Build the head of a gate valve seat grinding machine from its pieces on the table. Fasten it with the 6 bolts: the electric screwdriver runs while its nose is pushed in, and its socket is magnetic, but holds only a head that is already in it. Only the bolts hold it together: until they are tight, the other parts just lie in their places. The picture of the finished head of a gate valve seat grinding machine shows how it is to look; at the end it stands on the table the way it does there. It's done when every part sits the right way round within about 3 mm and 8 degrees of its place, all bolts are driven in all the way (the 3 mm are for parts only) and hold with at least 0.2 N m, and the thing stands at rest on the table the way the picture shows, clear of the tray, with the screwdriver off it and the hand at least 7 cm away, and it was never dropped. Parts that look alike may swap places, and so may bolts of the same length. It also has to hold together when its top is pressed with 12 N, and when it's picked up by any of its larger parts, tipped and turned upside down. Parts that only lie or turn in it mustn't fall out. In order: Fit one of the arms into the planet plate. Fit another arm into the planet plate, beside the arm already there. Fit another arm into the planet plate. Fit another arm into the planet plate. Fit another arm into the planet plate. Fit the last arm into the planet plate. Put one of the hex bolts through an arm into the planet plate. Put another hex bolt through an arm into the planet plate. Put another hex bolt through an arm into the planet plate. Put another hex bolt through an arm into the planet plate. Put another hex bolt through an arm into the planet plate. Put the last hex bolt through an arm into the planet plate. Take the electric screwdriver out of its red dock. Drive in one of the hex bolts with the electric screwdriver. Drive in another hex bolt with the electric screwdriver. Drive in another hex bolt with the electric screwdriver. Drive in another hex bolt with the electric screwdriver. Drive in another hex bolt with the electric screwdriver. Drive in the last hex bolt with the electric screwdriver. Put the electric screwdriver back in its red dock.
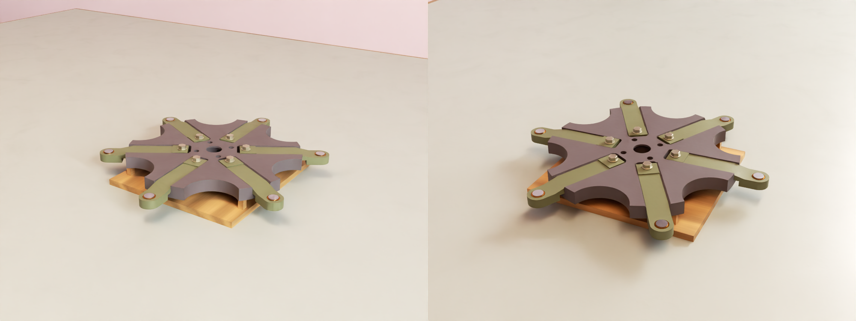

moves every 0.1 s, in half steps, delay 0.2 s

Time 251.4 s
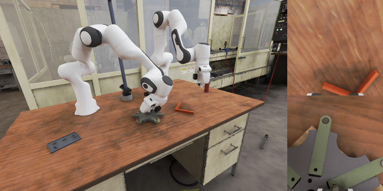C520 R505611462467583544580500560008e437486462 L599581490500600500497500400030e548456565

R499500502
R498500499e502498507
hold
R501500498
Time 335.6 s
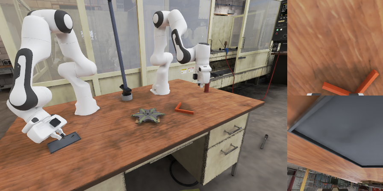C520 R394605397568572489492523597008e382465455 L599581490500600500497500400030e548456565

R592480544458446509500
R592482544456444511500
R592484544456442511500
R590486542456442509500
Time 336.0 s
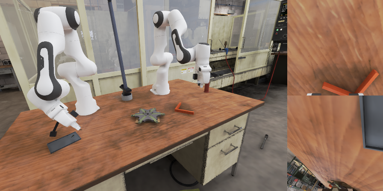C520 R414601407566575492453549573008e387461465 L599581490500600500497500400030e548456565

R585486538457442507500
R581490539459442507500
R581492539457442507500
R581494539457440507500
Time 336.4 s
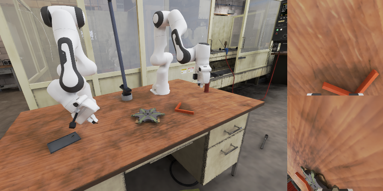C520 R432598416564577496427562527008e392459472 L599581490500600500497500400030e548456565

R583492537457440505500
R585492538459440505500
R587492539459440505500
R587494539458438503500
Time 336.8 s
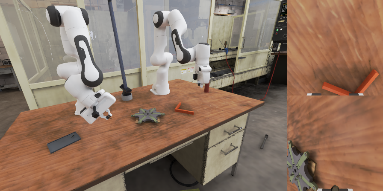C520 R450596424561579499424559472008e397459475 L599581490500600500497500400030e548456565

R588496541458438501500
R590500543460440501500
R594502545462440502500
R594502545462440502500
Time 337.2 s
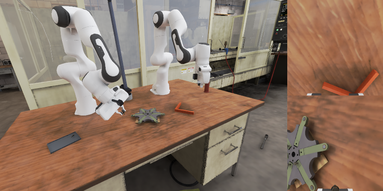C520 R469596433559581502448540425008e404461476 L599581490500600500497500400030e548456565

R594502545465444501500
R593502546467448499500
R592508544471452498500
R586518540473456499500
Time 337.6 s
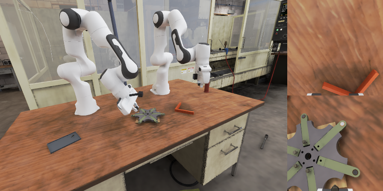C520 R490596443557582505486516402008e413464474 L599581490500600500497500400030e548456565

R563528528482468499500
R533534515488482499500
R512530503494492498500
R504520501 L500500500
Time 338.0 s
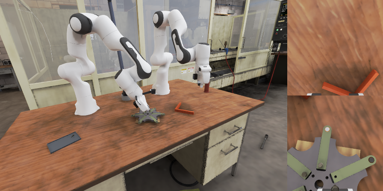C520 R503602449555583507511501401008e424471472 L599581490500600500497500400030e548456565

R499508498
hold
hold
R500500500
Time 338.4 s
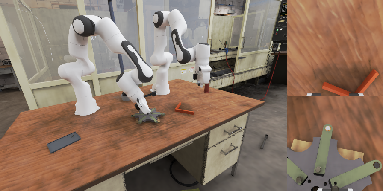C520 R503604449555583507513500401008e426472471 L599581490500600500497500400030e548456565

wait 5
R500504500
R498516499
R498524499
R499524498
R499518498
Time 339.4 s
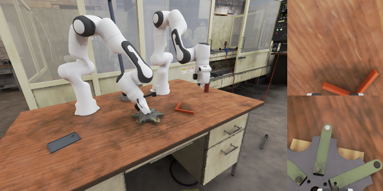C520 R503607449555583507513500401008e428474470 L599581490500600500497500400030e548456565

R498514499
R500508500
R500506500
R500506500
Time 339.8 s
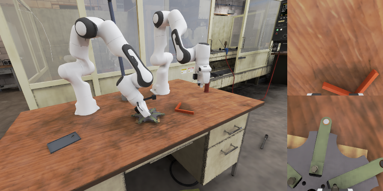C520 R503610449555583507512500401008e430476470 L599581490500600500497500400030e548456565

R500504500
hold
hold
hold
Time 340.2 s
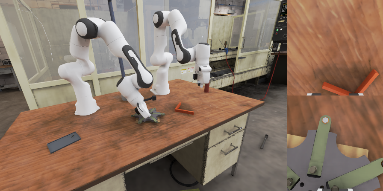C520 R503611449555583507512500401008e430476470 L599581490500600500497500400030e548456565

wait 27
R500502500
R500502500500498500514
R500502500500498500505
hold
hold
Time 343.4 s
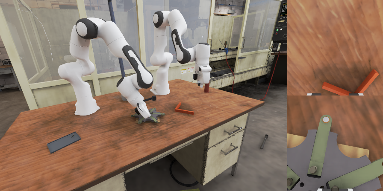C520 R503611449555583508513500401021e430476469 L599581490500600500497500400030e548456565

hold
R500486500
R501464498
R493440488495496503500
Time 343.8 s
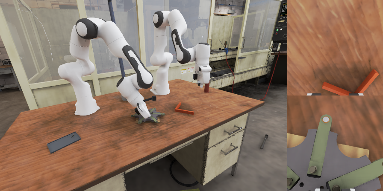C520 R503611449555583508513500401013e430476470 L599581490500600500497500400030e548456565

R483426472490492506500
R472420453485490510500
R461424439482488514500
R450430432477486516500
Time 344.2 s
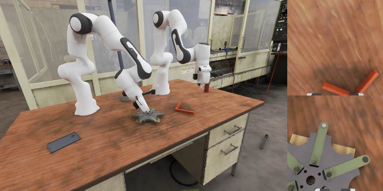C520 R500596443551586505518495402013e419467474 L599581490500600500497500400030e548456565

R441438430474486518500
R432448431474484518500
R425458434474484520500
R418468436473482524500
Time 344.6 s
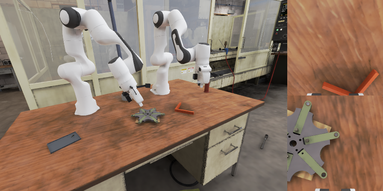C520 R487582428540591495530481407013e405460480 L599581490500600500497500400030e548456565

R413476439473480524500
R405484445472480526500
R401490452472480526500
R400502462474482526500
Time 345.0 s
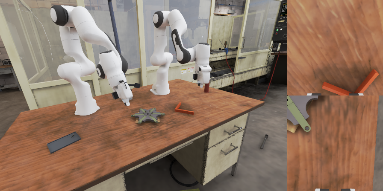C520 R468577415525595480547470417013e394457483 L599581490500600500497500400030e548456565

R404514471478482527500
R410522479480482528500
R415528485482482528500
R418530490482484526500
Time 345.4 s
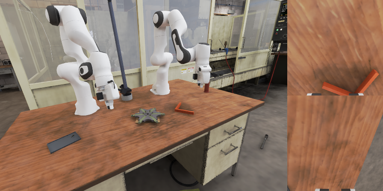C520 R448579408510593465564468430013e388456485 L599581490500600500497500400030e548456565

R417536494482484526500
R416542497484486527500
R414548503486486529500
R412550509485484531500
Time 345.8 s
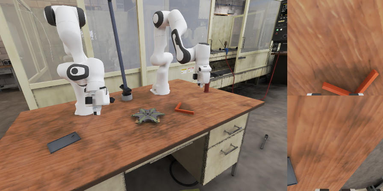C520 R429586407496588453577473442013e388456482 L599581490500600500497500400030e548456565

R411556515485486533500
R409562521487488532500
R414564526488488530500
R420562528488490528500
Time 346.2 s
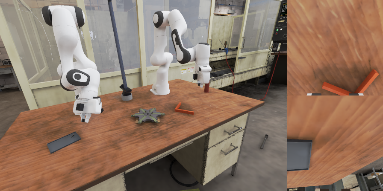C520 R410598410483580443587485453013e388458475 L599581490500600500497500400030e548456565

R434556527491492525500
R447546525495494519500
R464532519496496513500e501516459
R477520514497498510500
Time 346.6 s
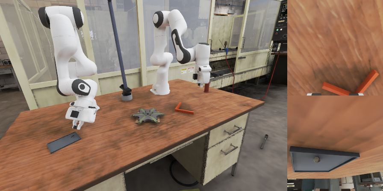C520 R395610415475573436592496460013e390462464 L599581490500600500497500400030e548456565

R490512508
hold
hold
hold
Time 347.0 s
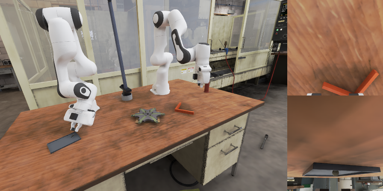C520 R392613417473571435592499461013e390463460 L599581490500600500497500400030e548456565

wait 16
R497502495
R494508486
R493512481
R495512482
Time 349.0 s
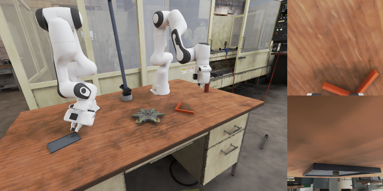C520 R392613416473571435592500461013e390464458 L599581490500600500497500400030e548456565

R495510486
R498508493
R501508498
R499508502
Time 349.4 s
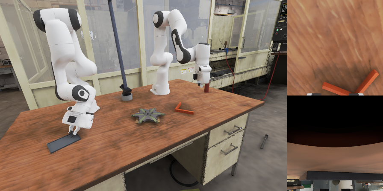C520 R391616413473571435592500461013e390466455 L599581490500600500497500400030e548456565

R499506502
R500504500
R502504501
hold
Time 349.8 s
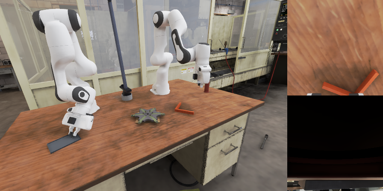C520 R391617413473571435592500461013e390467453 L599581490500600500497500400030e548456565

R500502500
R500504500500500500487
hold
hold
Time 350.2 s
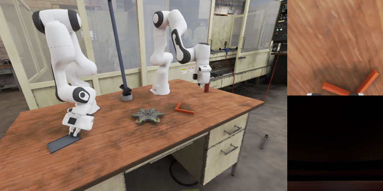C520 R391618413473571435592500461013e390467452 L599581490500600500497500400030e548456565

hold
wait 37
R500498500
R500482500502500501500
R509464498504500501500
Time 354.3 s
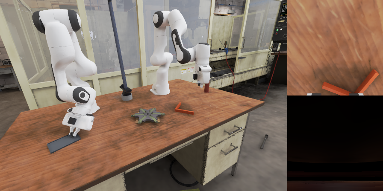C520 R391618413473571435592500461008e390467453 L599581490500600500497500400030e548456565

R542454499513496504500
R574458504524494504500
R593464507530492504500
R603472512532490503500 L500500500
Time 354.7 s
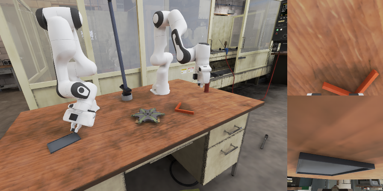C520 R399609413472576441593506463008e390461464 L599581490500600500497500400030e548456565

R605478517537488502500
R602482522539488500500
R598484521537486500500
R594484520537486500500
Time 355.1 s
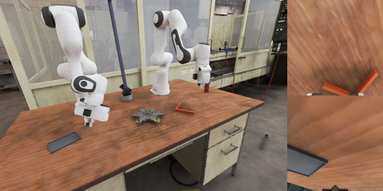C520 R420604417473588461595518474008e393460470 L599581490500600500497500400030e548456565

R595486524540486499500
R598486527542486497500
R601490532544484498500
R602490536545484496500e521514470
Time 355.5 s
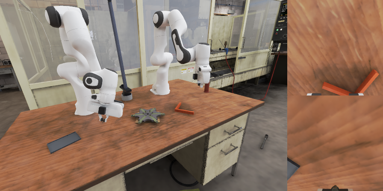C520 R441601422476596486597523491008e398460471 L599581490500600500497500400030e548456565

R599492540545484494500
R598492537543486493500
R595494539541486493500
R594496543542486491500
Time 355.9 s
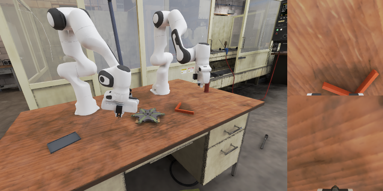C520 R462599430479597515597520510008e402464463 L599581490500600500497500400030e548456565

R592498544540488490500
R591500546536488491500
R588504549531490492500
R580512549527492491500
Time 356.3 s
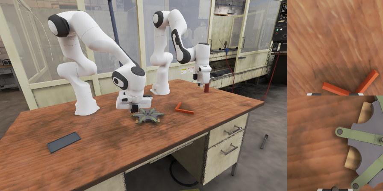C520 R483598440482590540596509525008e408473451 L599581490500600500497500400030e548456565

R556522536521496493500
R532530521512498495500
R514528508505500497500
R503520503
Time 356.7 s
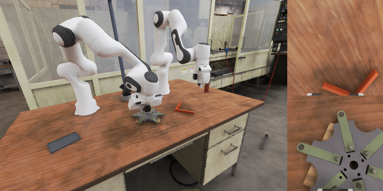C520 R495602448484584552595500530008e414483443 L599581490500600500496500400030e548456565

hold
R498504499
hold
hold
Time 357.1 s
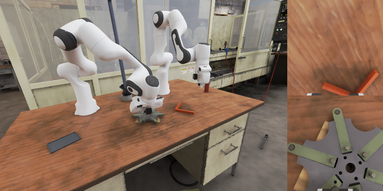C520 R496605448484583553595499530008e415484442 L599581490500600500497500400030e548456565

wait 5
R500504500
R502514501
R502520501
R500522500
R500518500
